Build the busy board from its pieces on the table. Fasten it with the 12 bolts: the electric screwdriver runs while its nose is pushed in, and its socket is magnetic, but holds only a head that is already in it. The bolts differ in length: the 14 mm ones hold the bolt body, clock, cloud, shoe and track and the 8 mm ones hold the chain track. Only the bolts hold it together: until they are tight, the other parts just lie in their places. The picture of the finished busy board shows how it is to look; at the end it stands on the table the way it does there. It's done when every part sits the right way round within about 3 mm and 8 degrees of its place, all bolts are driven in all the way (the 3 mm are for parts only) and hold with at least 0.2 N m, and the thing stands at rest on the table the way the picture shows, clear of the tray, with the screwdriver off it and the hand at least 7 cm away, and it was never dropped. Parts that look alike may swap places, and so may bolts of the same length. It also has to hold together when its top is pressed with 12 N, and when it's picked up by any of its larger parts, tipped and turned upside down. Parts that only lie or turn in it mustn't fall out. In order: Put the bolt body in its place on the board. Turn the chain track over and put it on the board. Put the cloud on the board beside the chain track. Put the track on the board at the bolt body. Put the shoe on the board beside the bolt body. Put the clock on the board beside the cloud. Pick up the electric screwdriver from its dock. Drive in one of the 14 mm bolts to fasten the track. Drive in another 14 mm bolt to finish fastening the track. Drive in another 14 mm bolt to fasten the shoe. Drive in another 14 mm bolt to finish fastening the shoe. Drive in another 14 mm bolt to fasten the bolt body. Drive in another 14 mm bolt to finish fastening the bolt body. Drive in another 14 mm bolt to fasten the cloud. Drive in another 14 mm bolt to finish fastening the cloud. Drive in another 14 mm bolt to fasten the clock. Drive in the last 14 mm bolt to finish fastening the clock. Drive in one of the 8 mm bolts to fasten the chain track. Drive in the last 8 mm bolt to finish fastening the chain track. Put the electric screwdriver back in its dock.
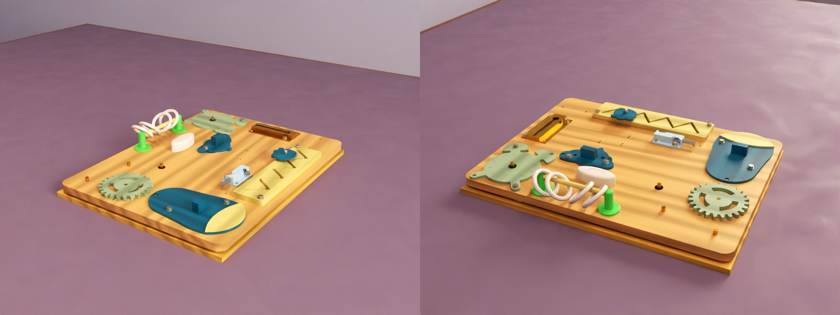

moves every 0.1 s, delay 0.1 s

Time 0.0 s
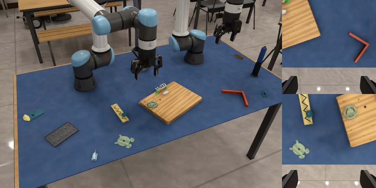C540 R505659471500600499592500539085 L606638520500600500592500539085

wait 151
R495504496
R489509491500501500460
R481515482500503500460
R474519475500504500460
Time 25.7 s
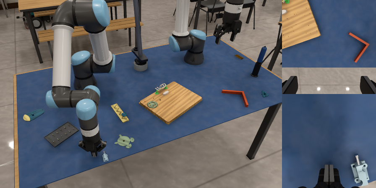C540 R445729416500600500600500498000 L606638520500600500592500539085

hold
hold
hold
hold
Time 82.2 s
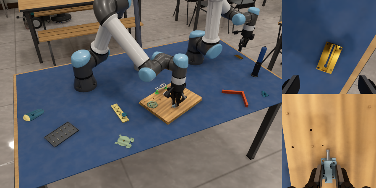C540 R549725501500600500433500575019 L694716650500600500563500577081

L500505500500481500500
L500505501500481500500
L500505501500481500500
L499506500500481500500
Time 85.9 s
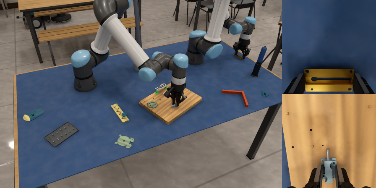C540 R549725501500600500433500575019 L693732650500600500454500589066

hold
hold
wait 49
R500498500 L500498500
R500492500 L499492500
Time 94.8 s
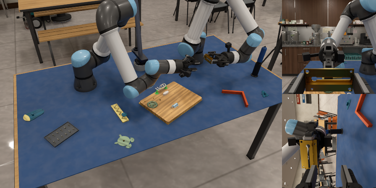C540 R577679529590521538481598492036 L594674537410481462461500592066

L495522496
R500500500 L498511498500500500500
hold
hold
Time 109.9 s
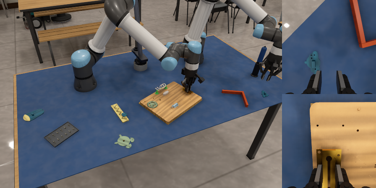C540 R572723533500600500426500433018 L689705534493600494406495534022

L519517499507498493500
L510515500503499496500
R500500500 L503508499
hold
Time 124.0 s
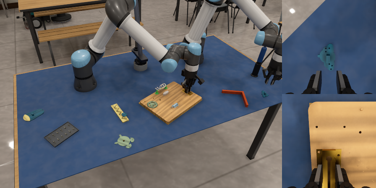C540 R572726533500600500426500433018 L695711534499600500405500532022

R500500500500500500512 L501509500
R500499500 L500517501
L501526503
L502531503
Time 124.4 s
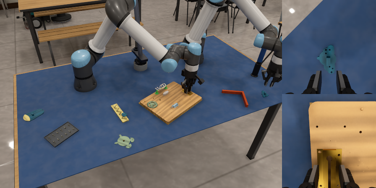C540 R572726533500600500426500433030 L695716534499600500405499532022

L501529502
L499523500
L500516499
L500510499
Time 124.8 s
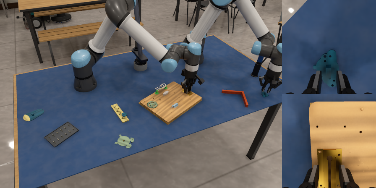C540 R572726533500600500426500433030 L695727535499600500405499532022

L499507500
L499504500
hold
hold
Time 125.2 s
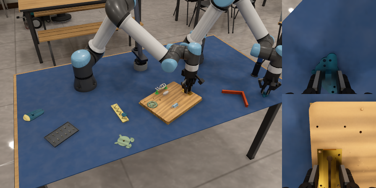C540 R572726533500600500426500433030 L695730535499600500405500532022

L500500500500500500478
hold
hold
hold
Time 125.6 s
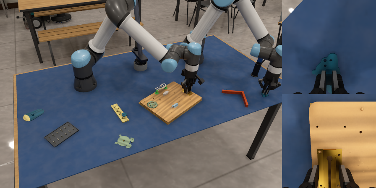C540 R572726533500600500426500433030 L695730535500600500405500532007

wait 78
R500494500
R499487500500500500524 L500500500
R493481497500505500500 L500494500
R485478494500511500500 L499486500
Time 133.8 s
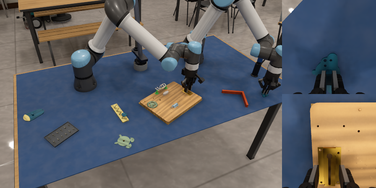C540 R572723533500600500426500433031 L695730535500600500405500532007

R482481492500515500500 L488478499500501500500
R482489491500517500500 L473474497500502500500
R482493491500518501500 L460477495501504500500
R482493492500519501500 L453485495501505500500
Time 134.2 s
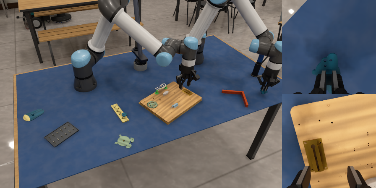C540 R565715530501600499413500450054 L689722534500600499406500534007

R482494493500519500500 L449490496500505500500
R481495492500519500500 L446491497500506501500
R481497492501518501500 L447493497500506501500
R481496492500518500500 L448494496500505501500
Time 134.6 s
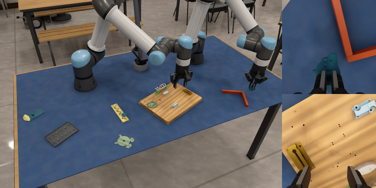C540 R557713527501600499403500477054 L667716533500600500409500541007

R482496492500519500500 L447495495500505501500
R483496491500518501500 L448496495500506500500
R483497492500518501500 L448497496500506500500
R482496492500519500500 L447498496500506501500
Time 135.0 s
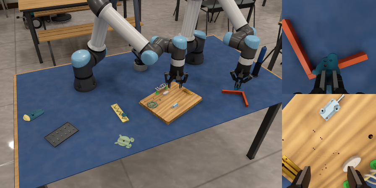C540 R549711523500600500400500505054 L644714532500600500413500549007

R481497491500519500500 L447499496500506501500
R481498491500518501500 L448500496500505501500
R481498491500518501500 L447500496500505501500
R481499492500519500500 L444500496500506501500
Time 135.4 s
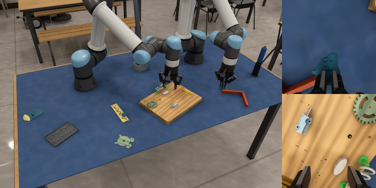C540 R540710520501600500406501533054 L621713530501600500417500556007

R482499492500518500500 L445500497500506501500
R482499492500518501500 L445499498500505501500
R482498492500519501500 L446499497500505501500
R483498493500519500500 L448499495499506501500
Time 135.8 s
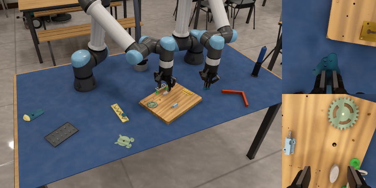C540 R532709516501600500419501558054 L596713530501600501422500563007

R483498493500518500500 L448502495499506501500
R481499492500518501500 L446505496500505501500
R480499492500518501500 L447506496500505501500
R480499491500519500500 L448506494500506501500
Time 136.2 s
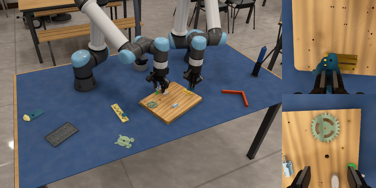C540 R524709513500600500439500579054 L573714529501600501428500569007

R481499492500519500500 L454508495500505502500
R482498491500518501500 L462511496
R482498491500518501500 L475514497499501501500
R482498492500518500500 L489515498
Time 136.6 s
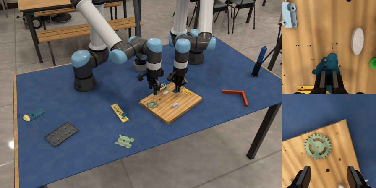C540 R515708509501600500464500593054 L553718527500600501433499574007

R481499492500519500500 L497511500
R481500491500519501500 L499507500
R481500491500518501500
R482499492499518501500
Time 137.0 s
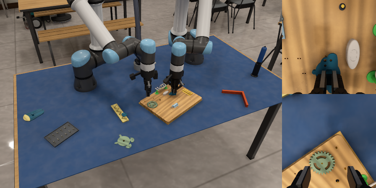C540 R507707506501600500492500600054 L549722527500600500433500574007

R482499492499519500500
R481501492500519500500
R482501492500518500500
R482500493500518501500
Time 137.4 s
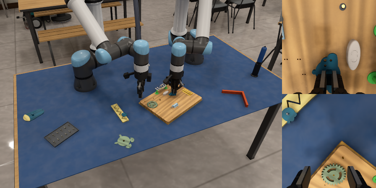C540 R499707502501600499520500598054 L550723527500600500433500574007

R482499492500518501500
R482499492500518501500
R481500492500519500500
R480499493500519500500
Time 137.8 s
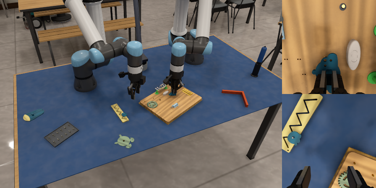C540 R490707499500600499550500587054 L550723527500600500433500574007

R481500493500518501500
R483501492500518501500
R482502492500519501500
R481502492500519500500
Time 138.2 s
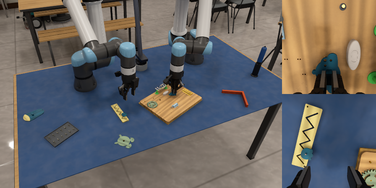C540 R482707496500600500570500572054 L550723527500600500433500574007

R479502490500518500500
R478503489500516501500
R481507491500511501500
R487511494499506500500
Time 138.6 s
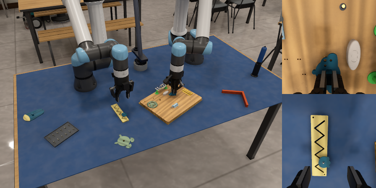C540 R473709492500600500587500550054 L550723527500600500433500574007

R493509497
R497504499500501501500
R500500500
hold
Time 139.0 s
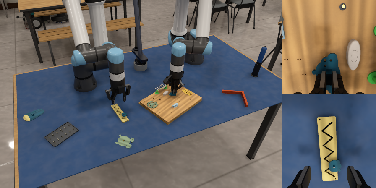C540 R469712490500600499589500545054 L550723527500600500433500574007

hold
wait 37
L500501500
L500502500
L500504500
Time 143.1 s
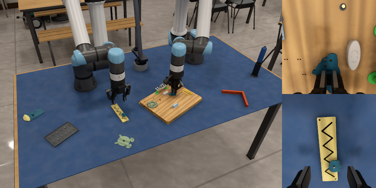C540 R469712490500600499589501545054 L550723527500600500433500574007

L500505500
L500505500
L500504500
L500503500
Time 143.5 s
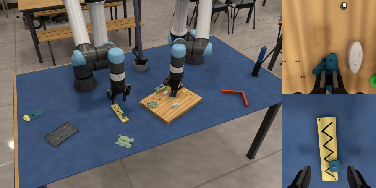C540 R469712490500600499589501545054 L550725527500600500433500574007

L500503500
hold
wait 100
L500502500500500500515
R500505500500499500500
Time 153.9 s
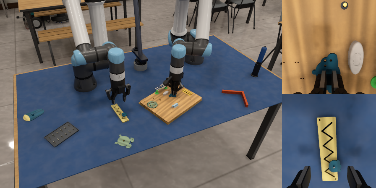C540 R469712490500600499589501545054 L550725527500600500433500574007

R499512501 L500500500
R498522502500498500500
R499530502500496500500
R500531501
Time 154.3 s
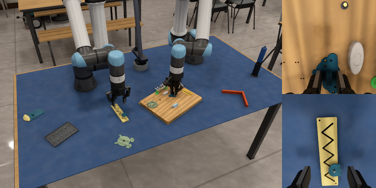C540 R469717491500600500589501546054 L550725527500600500433500574022

R500528501499498500500
R500520500
R500512499
R500507499
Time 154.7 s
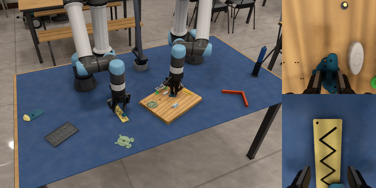C540 R469729491499600499587501550054 L549725527500600500433500574022

R500504500
R500502500
hold
hold
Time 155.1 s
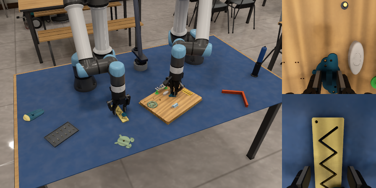C540 R469731491499600499587501550054 L550725527500600500433500574022

R500500500500500500460
R500500500500500500460
R500500500500500500460
R500501500500500499490
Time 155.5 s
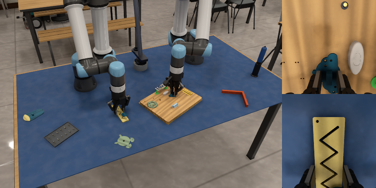C540 R469731490499600499587501550038 L550725527500600500433500574022

R500501500500500500490
R500500500500500500490
hold
hold
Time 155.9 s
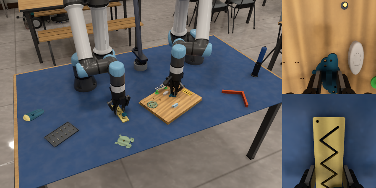C540 R469731490500600499587501550038 L550725527500600500433500574022

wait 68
R500496500 L500495500
R499489500 L500488500
R505481501500497500500 L506480503500501500536
R515476503500491500500 L518473509501502500500
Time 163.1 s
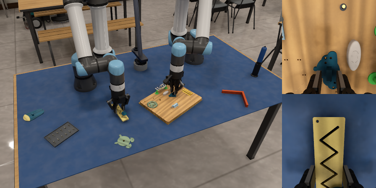C540 R469728491500600499586500550038 L550722527500600500433500574022

R524478503500486501500 L530470513500504500500
R531483503500483500500 L538471515500506500500
R533488503501482500500 L542476517501507500500
R533490504501481500500 L545480517501507499500
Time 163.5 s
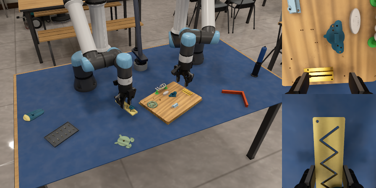C540 R480719492499600498574501568038 L564709533499600499439500579058

R533492504500481499500 L546483517501508499500
R533495505500482499500 L546484518501508499500
R534496504500482499500 L547483517501508499500
R534497504501481499500 L548481515501508499500
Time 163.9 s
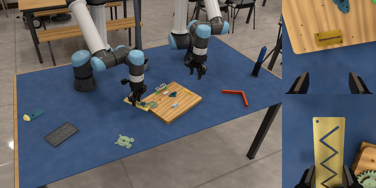C540 R495716493499600499551501586038 L584702540499600499448500586058

R533498504501481499500 L547481513501508499500
R533498503500481499500 L547483512501508499500
R533498503500481500500 L549484512501508499500
R532499504500482500500 L549484513501508499500
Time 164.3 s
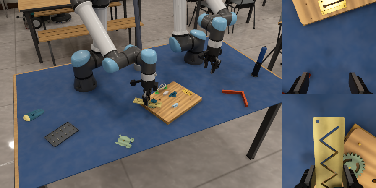C540 R510715495500600499524501597038 L604694545499600499459500591058

R532499505500482499500 L550484514501508499500
R532499504500482499500 L549484515501508500500
R533499504500481499500 L548485518501508500500
R533499504500481499500 L547484521501508499500
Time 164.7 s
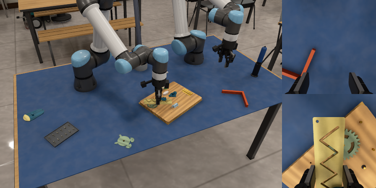C540 R524715496500600499496501600038 L626686551499600499471500596058

R534499504500482499500 L547485523501508499500
R534499504500482500500 L548485523501508499500
R534499503500481500500 L549485524501508499500
R534501503500481499500 L547484525501508500500
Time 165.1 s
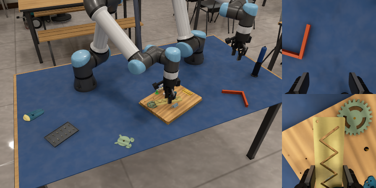C540 R539714498499600499468500595038 L646680560499600499483501599058

R535503503500481499500 L546483526501508500500
R535506504500482499500 L545484525501508499500
R533509504500483499500 L543486524501508499500
R530513503500486500500 L543487525501508500500
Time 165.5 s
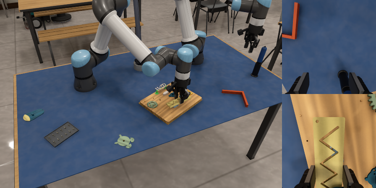C540 R554716499500600500443500582038 L666673571500600499495501600058

R522515503500490500500 L544487525501508500500
R510514502500495499500 L545485524500508499500
R503511501 L544486523500507499500
R500508501 L543490520501505500500
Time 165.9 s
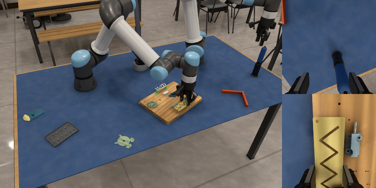C540 R562722500500600500433500574038 L686666581500600499507501600058

R499505500 L536496515501504500500
L525502510
R500500500 L513503505
L505502502
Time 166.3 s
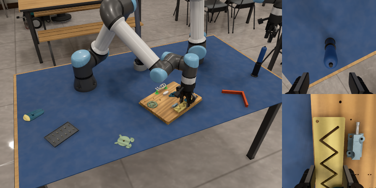C540 R562724500500600500433501574038 L700665587499600500512501599058

hold
hold
hold
hold
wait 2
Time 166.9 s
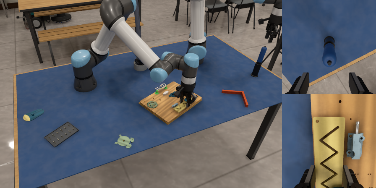C540 R562724500500600500433501574038 L700665587500600500512500599058

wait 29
R500502500
R500503500
R500504500
R500504500
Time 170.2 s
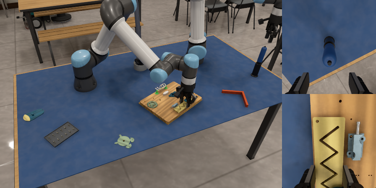C540 R562725500500600500433501574038 L700665587500600500512500599058

R499504500
R500503500
R500502500
hold
